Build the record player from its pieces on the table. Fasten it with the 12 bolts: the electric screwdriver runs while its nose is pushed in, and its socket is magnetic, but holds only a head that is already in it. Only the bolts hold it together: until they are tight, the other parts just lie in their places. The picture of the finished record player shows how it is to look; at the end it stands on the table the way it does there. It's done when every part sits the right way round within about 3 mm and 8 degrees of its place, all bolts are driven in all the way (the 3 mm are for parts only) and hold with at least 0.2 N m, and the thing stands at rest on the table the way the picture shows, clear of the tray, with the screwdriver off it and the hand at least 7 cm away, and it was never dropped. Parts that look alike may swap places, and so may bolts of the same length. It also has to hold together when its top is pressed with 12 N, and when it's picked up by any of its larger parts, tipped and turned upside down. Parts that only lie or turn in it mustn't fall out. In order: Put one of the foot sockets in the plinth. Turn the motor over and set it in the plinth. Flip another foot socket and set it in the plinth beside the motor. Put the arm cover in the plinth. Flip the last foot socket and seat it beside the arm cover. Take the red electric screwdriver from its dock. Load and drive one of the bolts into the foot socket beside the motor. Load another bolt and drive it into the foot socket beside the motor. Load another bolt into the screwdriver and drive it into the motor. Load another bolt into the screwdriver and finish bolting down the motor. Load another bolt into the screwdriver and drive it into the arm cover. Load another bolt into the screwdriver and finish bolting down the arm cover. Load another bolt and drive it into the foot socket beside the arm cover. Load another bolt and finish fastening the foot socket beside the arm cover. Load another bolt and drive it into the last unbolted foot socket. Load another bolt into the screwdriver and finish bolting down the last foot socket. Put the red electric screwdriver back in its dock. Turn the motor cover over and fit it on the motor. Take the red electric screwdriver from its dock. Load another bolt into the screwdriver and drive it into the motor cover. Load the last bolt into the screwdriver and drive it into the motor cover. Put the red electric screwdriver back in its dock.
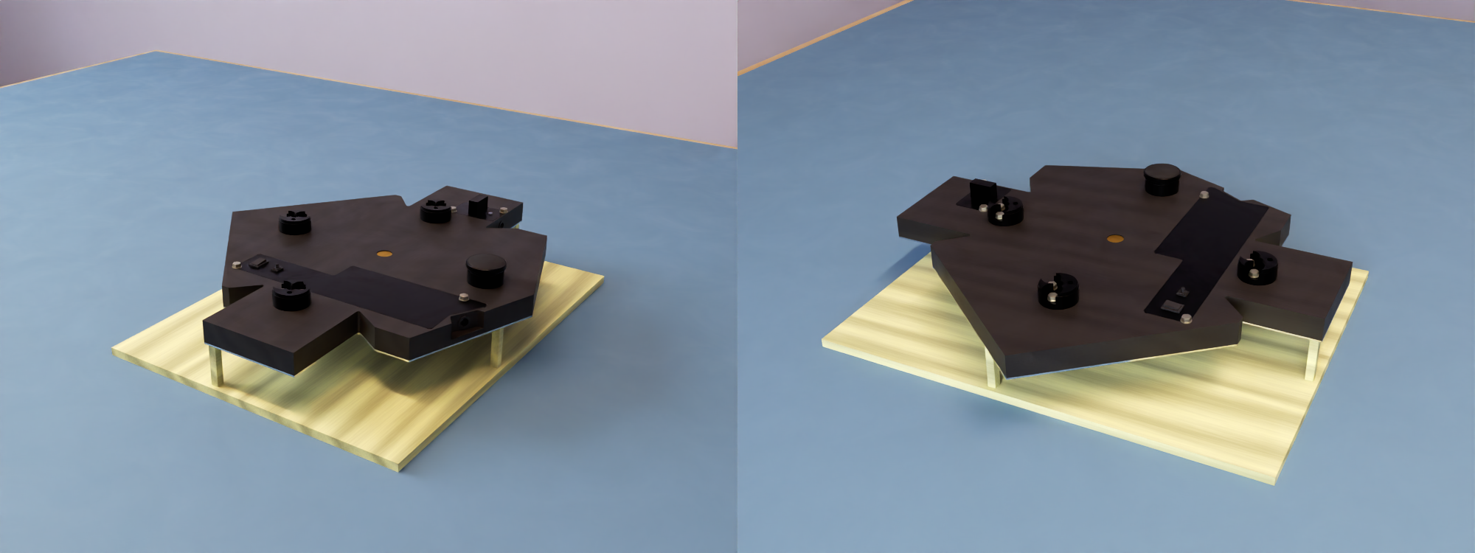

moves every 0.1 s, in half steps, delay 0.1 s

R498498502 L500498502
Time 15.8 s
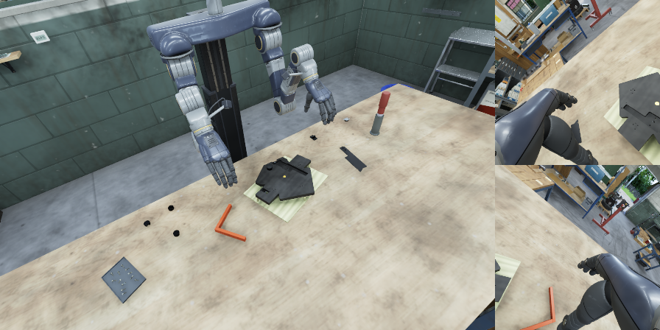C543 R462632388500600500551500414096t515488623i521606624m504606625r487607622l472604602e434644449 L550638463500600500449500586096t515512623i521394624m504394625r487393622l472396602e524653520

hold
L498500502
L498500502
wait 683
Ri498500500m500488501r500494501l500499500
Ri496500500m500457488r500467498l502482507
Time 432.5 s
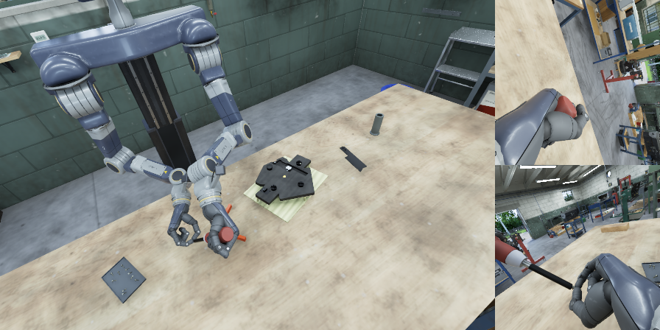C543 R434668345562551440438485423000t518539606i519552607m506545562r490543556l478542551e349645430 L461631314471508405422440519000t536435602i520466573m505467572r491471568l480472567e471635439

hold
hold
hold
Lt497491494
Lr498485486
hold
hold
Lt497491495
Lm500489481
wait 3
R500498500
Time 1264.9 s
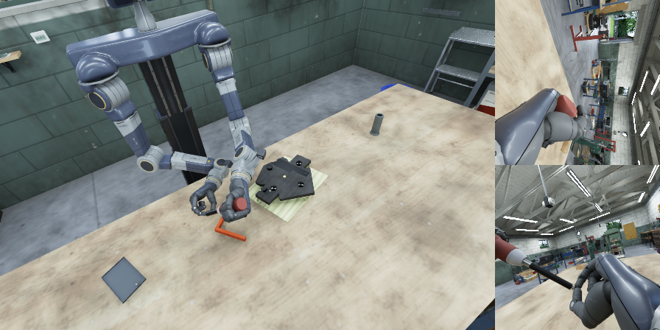C543 R440667369520536409423448462000t518539606i519551608m506545562r490543556l478542551e375655438 L464626340437468429454442567000t536436603i519465573m505466573r491471569l480472567e470649468

Lr498488477
hold
Rt501505497
hold
hold
Ll497489481
Lt497490494
hold
Ll498489481
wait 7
R502494500 Lt498490494
R504492499 Li502493479
hold
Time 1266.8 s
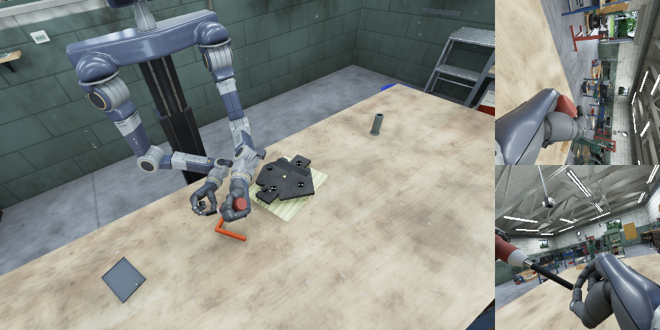C543 R441666368520536409423448462000t518539606i519551608m506545562r490543556l478542551e376655438 L464626340437468429454442567000t536437603i520465573m505466573r491471569l480472567e470649468

hold
Ll498489481
hold
Li501493480
hold
hold
Ll499489481
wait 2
Ll498489481
hold
R498500502
R497502505
R495504505
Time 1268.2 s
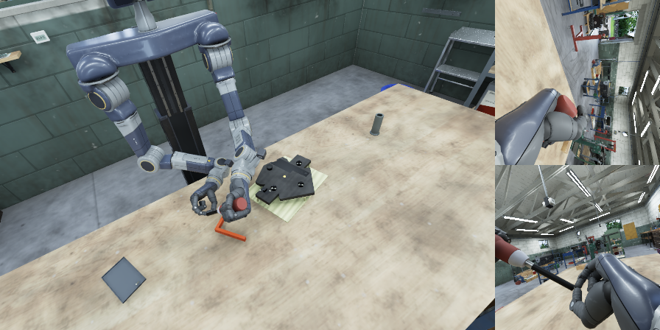C543 R441666369520536409423448462000t518539606i519551608m506545562r490543556l478542551e376655438 L464626340437468429454442567000t536437603i520465573m505466573r491471569l480472567e470649468

R493504505
hold
Li500493480
R496500503
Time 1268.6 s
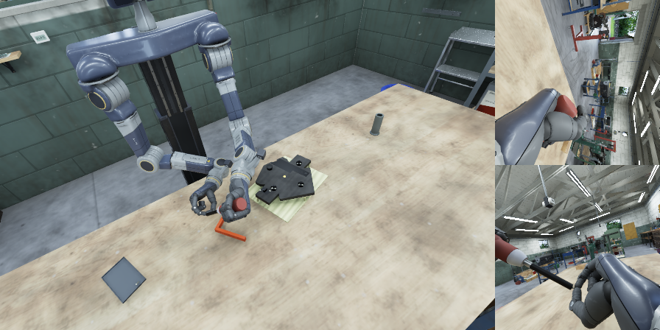C543 R440667369520536409423448462000t518539606i519551608m506545562r490543556l478542551e375655438 L464626340437468429454442567000t536437603i520465573m505466573r491471569l480472567e470649468

hold
R498500502 Lr499488477
hold
hold
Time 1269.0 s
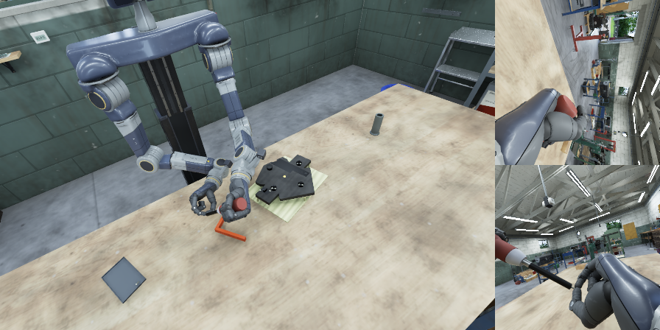C543 R440667369520536409423448462000t518539606i519551608m506545562r490543556l478542551e375655438 L464626340437468429454442567000t536437603i519465573m505466573r491471569l480472567e470649468

hold
hold
Li501493480l498489481
hold
hold
hold
Lr498488477
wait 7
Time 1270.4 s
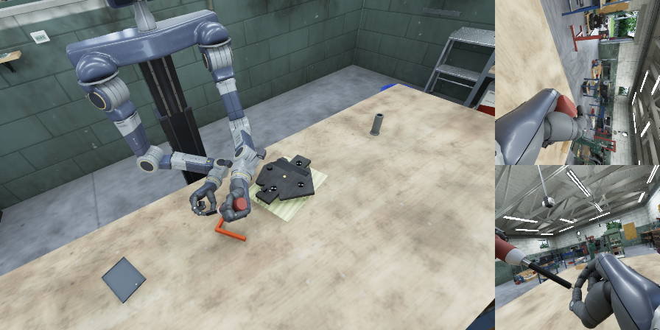C543 R440667369520536409423448462000t518539606i519551607m506545562r490543556l478542551e375655438 L464626340437468429454442567000t536437603i519465573m505466573r491471569l480472567e470649468

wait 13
Rt500503498i500498499
R499500504t500501500i500499500 L500496502
R497500505t500499500i500501500 L500494502
R495502505t500497500i500503500 L502492500
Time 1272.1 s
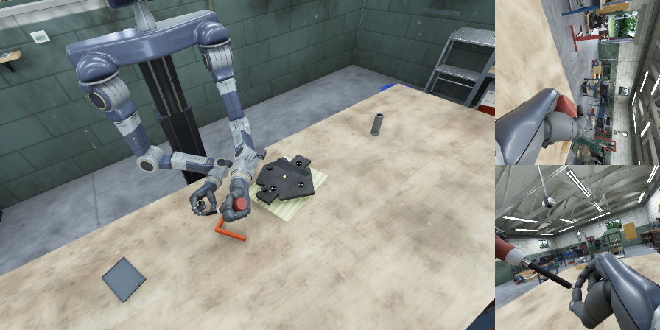C543 R440668369520536409423448462000t518539606i519551608m506545562r490543556l478542551e375655438 L464626340437468429454442567000t536437603i519465573m505466573r491471569l480472567e470649468

R493502505t500495500i499505500 L504492497
R491502509t500498500i499506500m500500502r500499502l500499501 L506492497
R491498520m500499506r500498506l501497503 L507490503500500498500
R491496534500496502500r500499504l501498506 L510490513499500496500
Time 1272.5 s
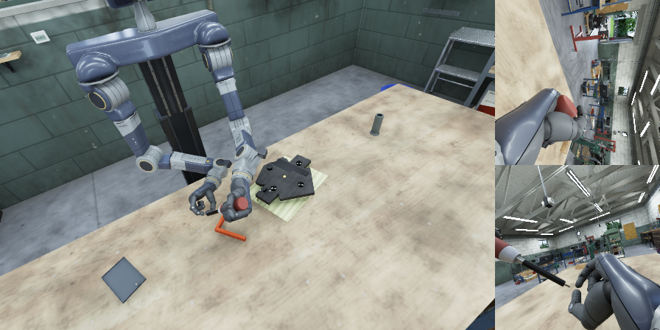C543 R439668371520536409423448462001t518535606i519557608m506545563r490542557l478542551e373655439 L465624339437468429454442567000t536437603i519465573m505466573r491471569l480472567e471648467

R495494547503490508500i500501500r501497505l500499504 L512492529499498494500l497489482
R503494558506482515500m500498504r501498504l500500502 L515496548497498490500
R515496562509472523500m500499504l500500502 L518498570494498487500t498490493
R525502559514464528500m500499504r500500502 L525502585491498483500
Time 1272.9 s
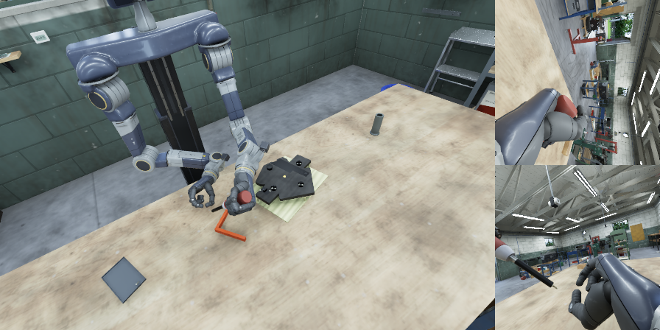C543 R439667381527541413433443453000t518536606i518559608m506543570r491539563l478540556e366656441 L468623347436470429450447568000t536437603i519465573m505466572r491471569l480472567e469651476

R532508554515458534500r499500502 L526506595491498481500
R538510551515454536500m500500502r499501502l501499503 L525506599491496479500l498489481
R540510551517452536500m500501502 L521504602489496479500r499488478
R540510551517452536500r500501501l500500501 L521502602489498479500
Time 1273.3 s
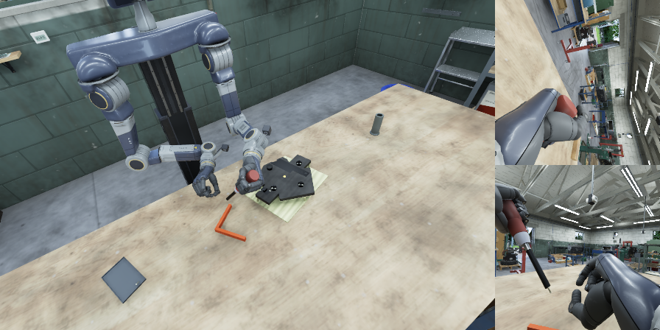C543 R447670394539560430468438429000t518536606i518559608m506543573r490540565l479539559e357655443 L474625368434474429441460569000t536436602i519465573m505466572r491471569l480472567e461655492

R540508551517452536500 L521504600491498481500
R542508548517452536500 L520506596491498481500
R543508548518452538500l500500501 L520508596489498479500i502493480l498489481
R542510550518452538500 L521506598489498479500
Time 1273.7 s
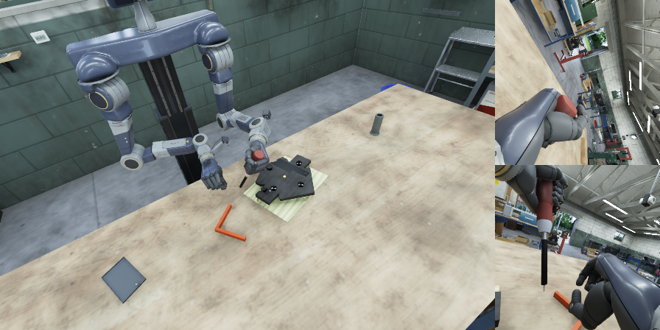C543 R457673406541579455514446417000t518536606i518559608m506543574r490540566l478540559e354655444 L479627389433479429434474570000t536436602i519465573m505466572r491471569l480472567e448655505

R542510554517452536500 L523504600489498479500
R544510554517452536500 L525506603491498479500
R548508552518452538500 L527506601491500479500r498488478
R550510549518452538500 L526504597489500481500i501493480
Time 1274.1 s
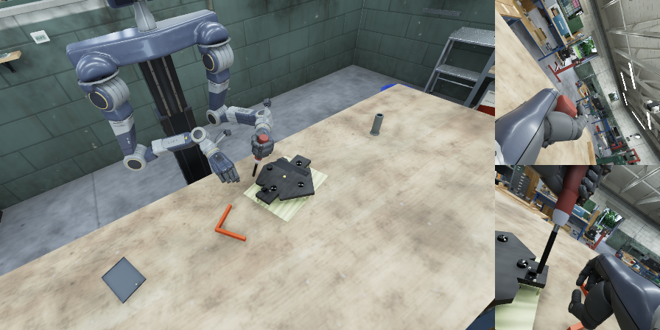C543 R466676418528594479556467424000t518536606i518559608m506543574r490540566l478539560e362655442 L485629411432484428429489570000t537436602i520465573m505466572r491471569l480472567e437652510

R545510548517454536500 L526504595489498481500
R539508545515460530500 L524508595489498479500
R528506536512468525500 L521512588491500481500l499489481
R518506528509478517500 L517516576491500483500
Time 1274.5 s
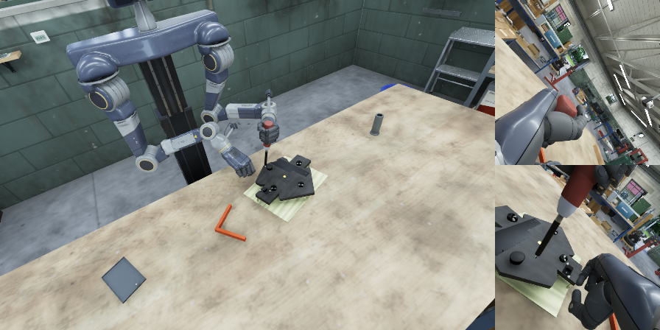C543 R476678429507600496583492444000t518536606i518559608m506543574r490540566l478539560e377655438 L491631432432489428427505568000t537436602i520465572m505466572r491471568l480472567e433651508

R508504515505488509500e524496500 L513520559494500487500
R501500506503494504500 L506524540497500492500m499490481
L501522522497502496500l498489481
L497516508
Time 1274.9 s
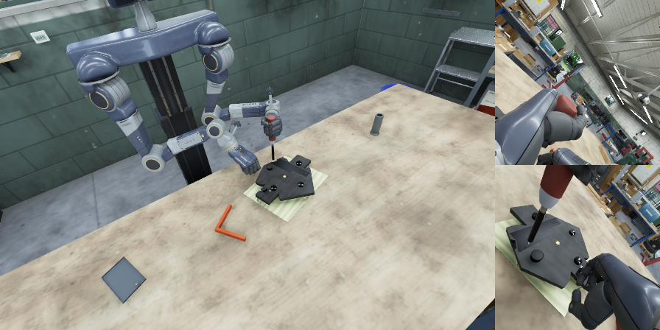C543 R478679432500600500588500452000t518536606i518559608m506543574r490540566l478539560e380654438 L494636443432491427427512567000t536436602i520465572m505466572r491471568l480472567e433651506

L496510503500500498500
L496504501i501492481
Lm500490481r498487479
hold
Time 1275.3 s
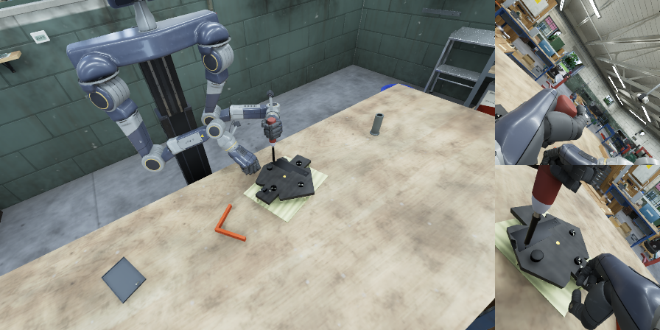C543 R477679432500600500587500451000t518536606i518559608m506543574r490540566l478539560e380654438 L494638444432491428427513567000t536436602i520465572m505466572r491471568l480472567e433651506

hold
hold
L496498501
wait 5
Lr499487480
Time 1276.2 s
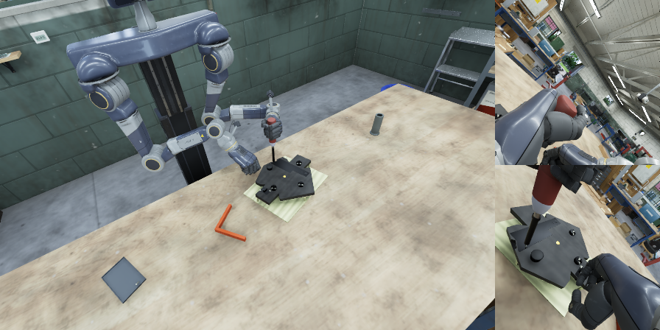C543 R477679431500600500587500451000t518536606i518559608m506543574r490540566l478539560e380654438 L494638444432491428427513567000t536436602i520465572m505466572r491471568l480472567e433651506

hold
hold
Ll498489482
hold
hold
Lm500490482
Lr498487480
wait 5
Lt497490495
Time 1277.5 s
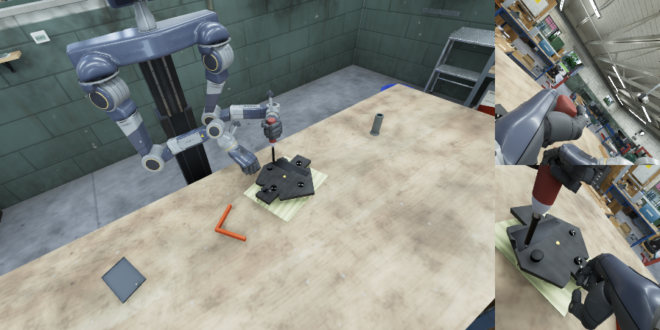C543 R477679431500600500587500451000t518536606i518559608m506543574r490540566l478539560e380654438 L494638444432491428427513567000t536436602i520465572m506466572r491471568l480472567e433651506

hold
hold
hold
hold
hold
hold
Li501492482
Lt497489493
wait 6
Lr498487481
hold
Lt498489492
L496500501
L496502501
L496504501
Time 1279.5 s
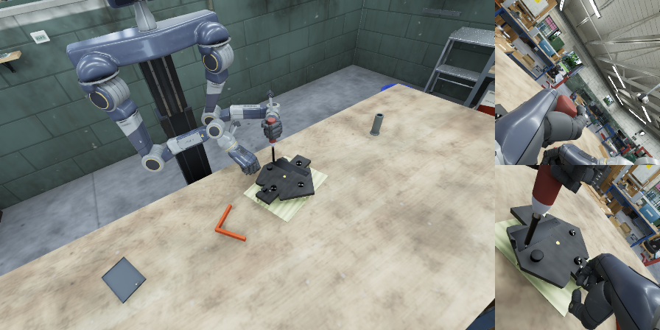C543 R477679431500600500587500451000t518536606i518559608m506543574r490540566l478539560e380654438 L494638444432491428427513567000t536436602i519465573m506466572r491471569l480472567e433651506

L496504501
L496504499
Lt498490494i502492482
hold
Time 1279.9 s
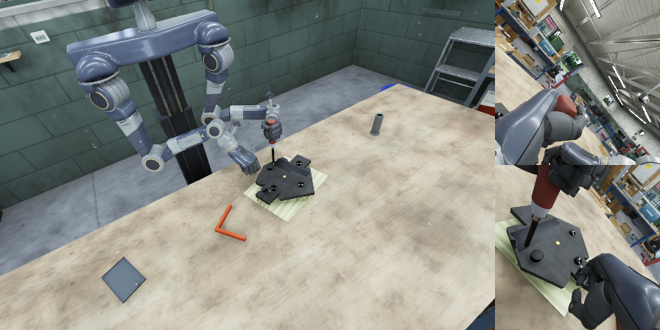C543 R477679431500600500587500451000t518536606i518559608m506543574r490540566l478539560e380654438 L493640443431491428427513567000t536436602i519465573m506466572r491471569l480472567e433651506

L498498500502500498500
hold
hold
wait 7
L498502502
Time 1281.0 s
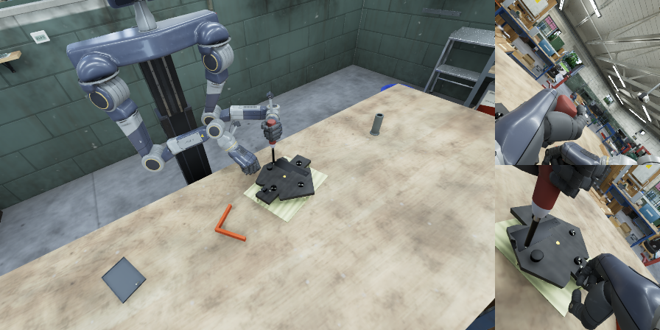C543 R477679431500600500587500451000t518536606i518559608m506543574r490540566l478539560e380654438 L493640443431491428427514567000t536436603i520465573m506466572r491471569l480472567e433651506

Ll497489481
L496502501m499489482
L496502501i501492481r499487480
Ll498489481
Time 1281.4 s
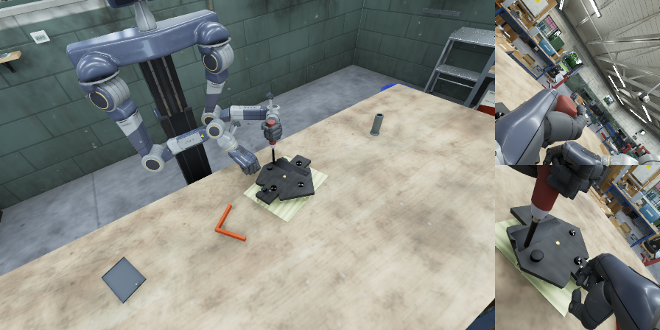C543 R477679431500600500587500451000t518536606i518559608m506543574r490540566l478539560e380654438 L493641443431491428427514567000t537436603i520465572m505466572r491471569l480472567e433651506

Lt497490494
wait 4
Lr498487480
hold
hold
hold
Lm500489482
L496500501
L496502501
L496502501
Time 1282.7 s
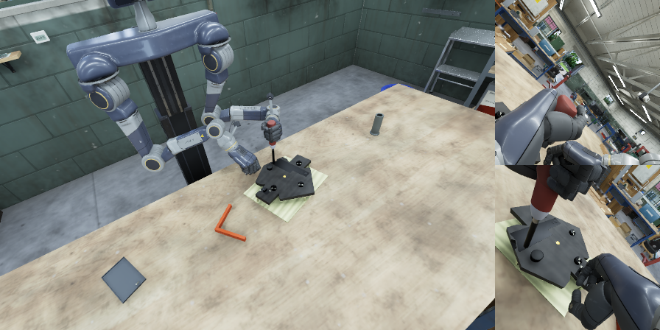C543 R477679431500600500587500451000t518536606i518559608m506543574r490540566l478539560e380654438 L493641443431491428427514567000t536436603i520465572m505466572r491471569l480472567e433651506

L496500501l499489481
L496502501500500500500
hold
L498502498l498489481
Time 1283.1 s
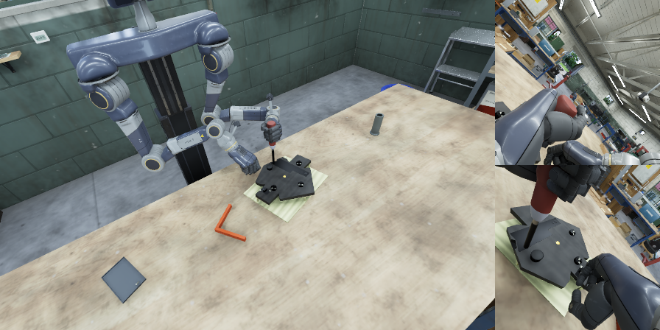C543 R477679432501600500587499451000t518536606i518559608m506543574r490540566l478539560e380654438 L493642443431491428427514567000t536436603i520465572m505466572r491471569l481472567e433651506

L500502498
L500502502
L499502504498500500500
L497502505
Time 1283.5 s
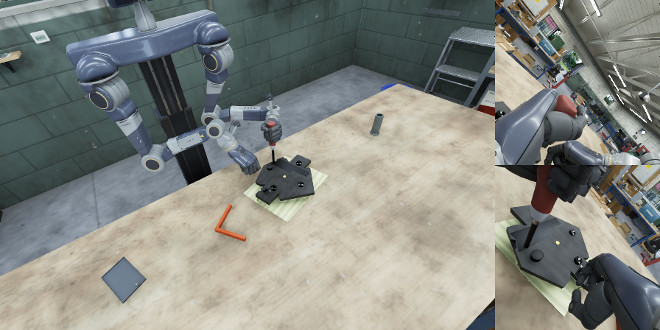C543 R477679431500600500587500451000t518536606i518559608m506543574r490540566l478539560e380654438 L493642443431491428427514567000t536436603i520465572m505466572r491471569l480472567e433651506

hold
L496500501
L496502499
L497502496t498490494
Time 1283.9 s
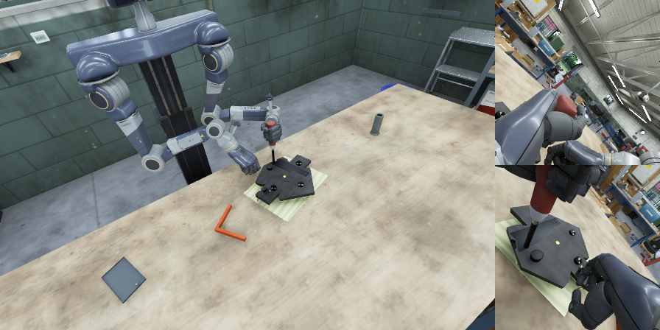C543 R477679431500600500587500451000t518536606i518559608m506543574r490540566l478539560e380654438 L493642443431492428427514567000t536436603i520465572m505466572r491471569l480472567e433651506

hold
L500502500
L500502502
hold
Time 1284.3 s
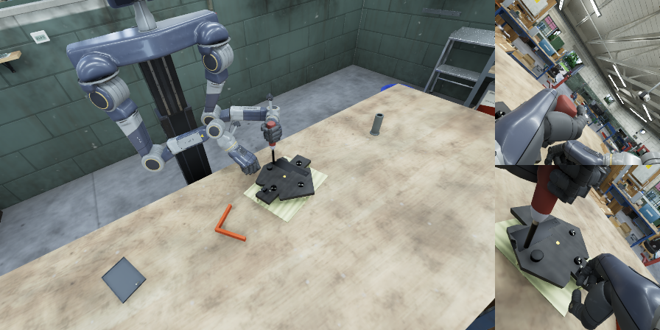C543 R477679432501600500587499451000t518536606i518559608m506543574r490540566l478539560e380654438 L493642443431492428427514567000t536436603i520465572m505466572r491471569l480472567e433651506

hold
hold
hold
hold
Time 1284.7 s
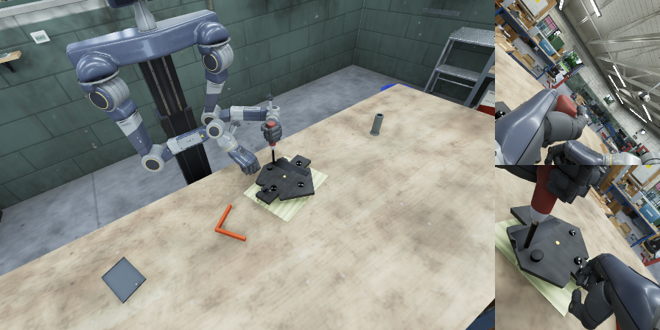C543 R477679432501600500587499451000t518536606i518559608m506543574r490540566l478539560e380654438 L493642443431492428427514567000t536436603i520465572m505466572r491471569l480472567e433651506

hold
hold
hold
Lt497490493l497489481
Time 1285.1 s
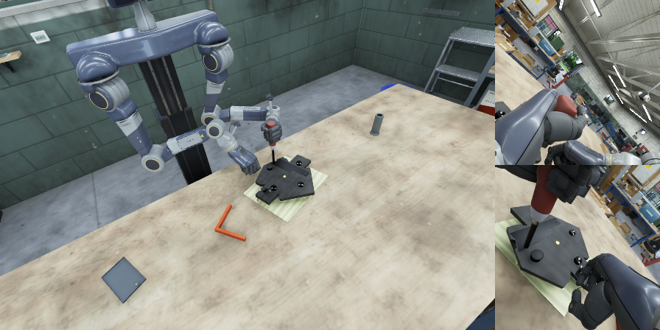C543 R477679431501600500587499451000t518536606i518559608m506543574r490540566l478539560e380654438 L493642443431492428427514567000t536436603i520465572m505466572r491471569l480472567e433651506

hold
Lm500490482
Ll498489481
L498504502498500502500
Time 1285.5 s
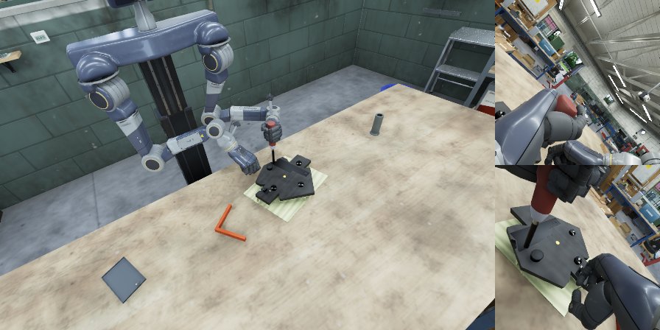C543 R477679431501600500587499451000t518536606i518559608m506543574r490540566l478539560e380654438 L493642443431492428427514567000t536436602i520465572m506466572r491471569l480472567e433651506

L498506500
Lr498488480
L498504500496500503500
hold
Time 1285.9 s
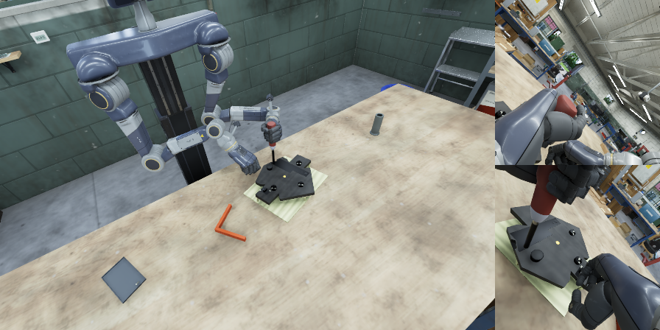C543 R477679432501600500587499451000t518536606i518559608m506543574r490540566l478539560e380654438 L493642443431491428427514567000t536436602i520465572m506466572r491471569l480472567e433651506

L498506500
hold
hold
L498504500
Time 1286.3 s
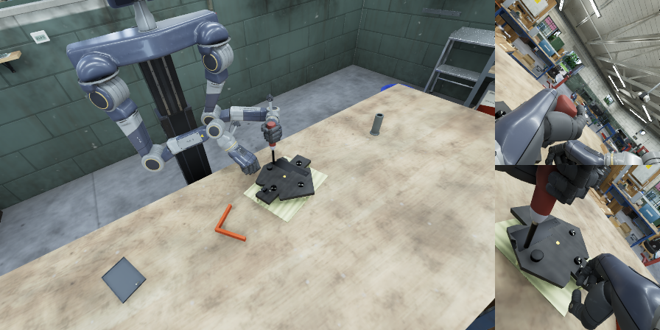C543 R477679432501600500587499451000t518536606i518559608m506543574r490540566l478539560e380654438 L493643443432491428427514567000t536436602i520465572m506466572r491471569l480472567e433651506

Ll498489481
hold
hold
Lt498491494
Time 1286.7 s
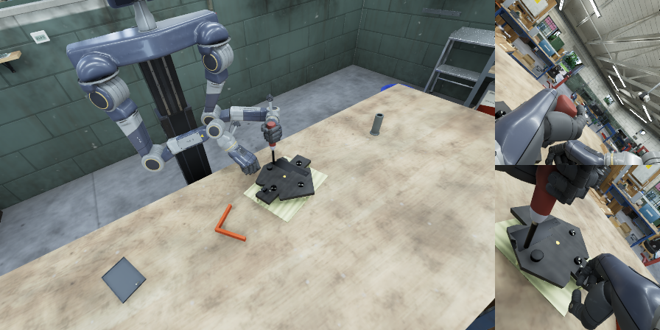C543 R477679432501600500587499451000t518536606i518559608m506543574r490540566l478539560e380654438 L493643443432491428427514567000t536436602i520465572m506466572r491471569l480472567e433651506

L498506500
hold
hold
L498506500
